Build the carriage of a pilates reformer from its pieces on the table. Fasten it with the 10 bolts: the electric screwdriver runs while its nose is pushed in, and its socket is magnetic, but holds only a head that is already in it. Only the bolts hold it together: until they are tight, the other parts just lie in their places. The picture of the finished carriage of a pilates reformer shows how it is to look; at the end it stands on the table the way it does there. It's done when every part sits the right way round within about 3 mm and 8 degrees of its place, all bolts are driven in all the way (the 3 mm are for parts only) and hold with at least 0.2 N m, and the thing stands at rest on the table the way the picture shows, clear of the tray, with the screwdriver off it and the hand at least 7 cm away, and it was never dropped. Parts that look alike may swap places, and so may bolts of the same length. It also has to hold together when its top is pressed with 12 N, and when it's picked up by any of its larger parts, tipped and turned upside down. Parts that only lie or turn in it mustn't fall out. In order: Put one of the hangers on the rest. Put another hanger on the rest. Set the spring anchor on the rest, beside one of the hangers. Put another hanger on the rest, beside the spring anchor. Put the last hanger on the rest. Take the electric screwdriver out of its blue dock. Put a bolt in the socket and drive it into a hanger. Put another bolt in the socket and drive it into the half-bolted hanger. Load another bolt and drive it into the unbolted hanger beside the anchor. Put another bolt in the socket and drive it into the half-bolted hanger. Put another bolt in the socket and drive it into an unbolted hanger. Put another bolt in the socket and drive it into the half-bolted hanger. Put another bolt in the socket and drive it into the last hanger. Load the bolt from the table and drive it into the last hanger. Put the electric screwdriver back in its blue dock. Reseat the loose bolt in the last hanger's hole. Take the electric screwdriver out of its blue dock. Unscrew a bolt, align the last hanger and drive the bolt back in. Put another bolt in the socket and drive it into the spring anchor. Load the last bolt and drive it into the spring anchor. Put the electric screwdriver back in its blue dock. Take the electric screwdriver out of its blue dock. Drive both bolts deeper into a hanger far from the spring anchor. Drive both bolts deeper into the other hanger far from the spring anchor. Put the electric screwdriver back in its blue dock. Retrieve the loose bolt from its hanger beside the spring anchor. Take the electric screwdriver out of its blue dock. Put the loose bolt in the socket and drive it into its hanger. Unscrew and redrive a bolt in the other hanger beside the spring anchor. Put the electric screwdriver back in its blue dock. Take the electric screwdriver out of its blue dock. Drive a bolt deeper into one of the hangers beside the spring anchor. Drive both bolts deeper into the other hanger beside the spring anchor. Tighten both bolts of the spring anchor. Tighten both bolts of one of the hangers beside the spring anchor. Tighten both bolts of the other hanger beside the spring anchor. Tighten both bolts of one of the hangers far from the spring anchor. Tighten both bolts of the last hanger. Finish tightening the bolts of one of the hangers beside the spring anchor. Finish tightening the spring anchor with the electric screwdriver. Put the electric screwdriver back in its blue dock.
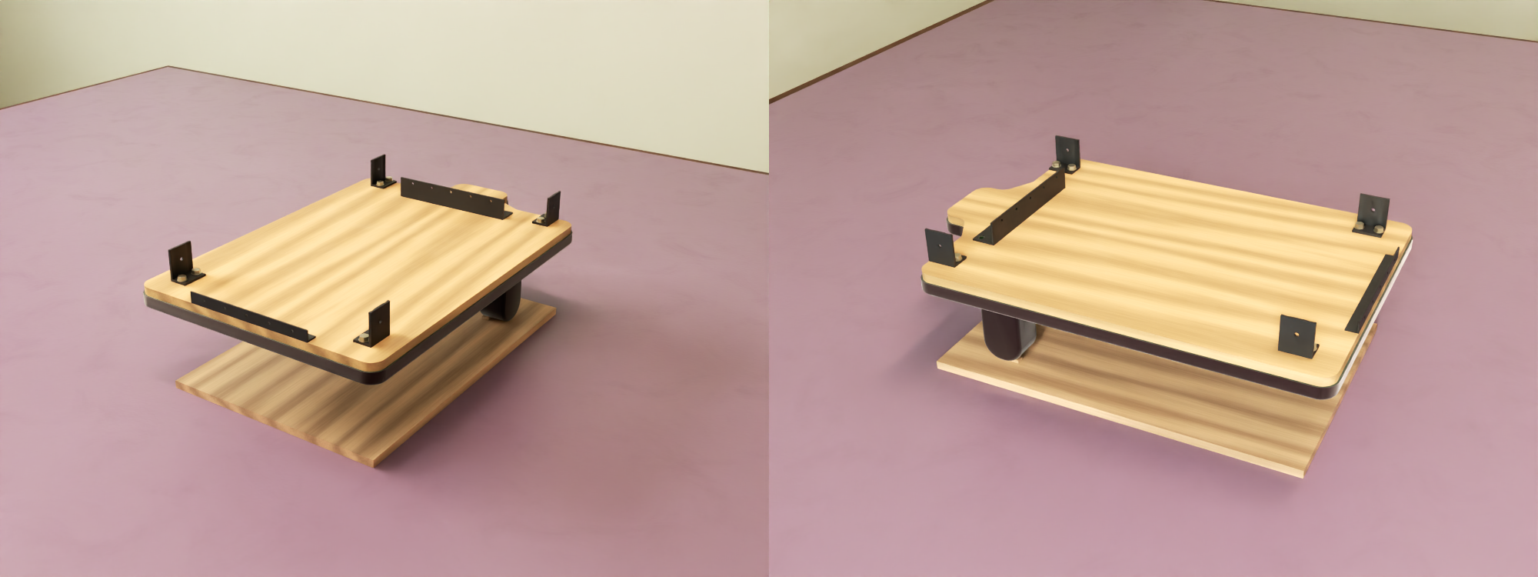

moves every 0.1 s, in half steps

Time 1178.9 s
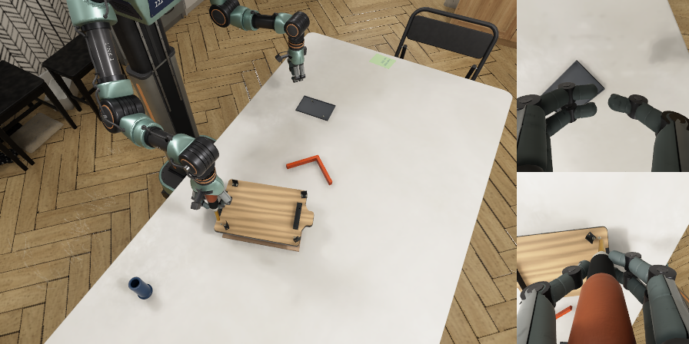C556 R458716370497600502404497528019t500478645i512515646m488514646e397670417 L526739527501600500469500595011t500514630i512486631m488486631e458688568

hold
R500496503
Rt500531485
hold
hold
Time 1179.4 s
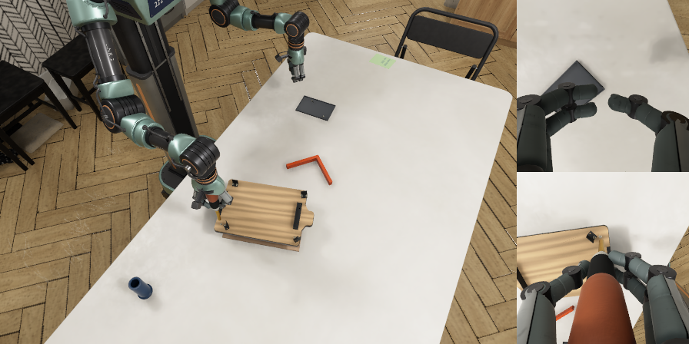C556 R458717370497600502404497529019t500478645i512515646m488514646e398670417 L526739527501600500469500595011t500514630i512486631m488486631e458688568

hold
hold
hold
hold
hold
hold
hold
hold
hold
hold
hold
hold
hold
hold
hold
hold
hold
hold
Rm500471483
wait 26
R498500501497502500500
R499504498
R499512498
